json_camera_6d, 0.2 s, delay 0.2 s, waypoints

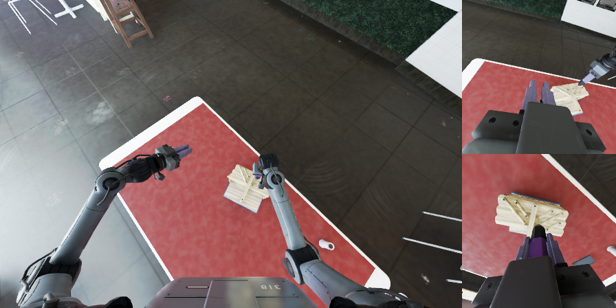R 153 110 832, -1 37 93, 100 5 -1, 31. L -190 -21 675, 60 -37 71, 71 66 -25, 13. Base. Head 0 69. Camera 1125, 0 -36 -93
{"right": {"position": [0.153, 0.110, 0.832], "rotation": [0.046, -0.927, 0.372, 0.999, 0.045, -0.012], "gripper": 0.031}, "left": {"position": [-0.190, -0.021, 0.675], "rotation": [0.374, -0.655, -0.657, 0.707, 0.660, -0.255], "gripper": 0.013}, "base": [0.000, 0.000, 0.000], "head": [-0.001, 1.200]}

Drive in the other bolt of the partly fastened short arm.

{"right": {"position": [0.153, 0.109, 0.834], "rotation": [0.033, -0.928, 0.371, 0.999, 0.032, -0.009], "gripper": 0.021}, "left": {"position": [-0.190, -0.021, 0.675], "rotation": [0.374, -0.655, -0.657, 0.707, 0.660, -0.255], "gripper": 0.013}, "base": [0.000, 0.000, 0.000], "head": [0.001, 1.199]}
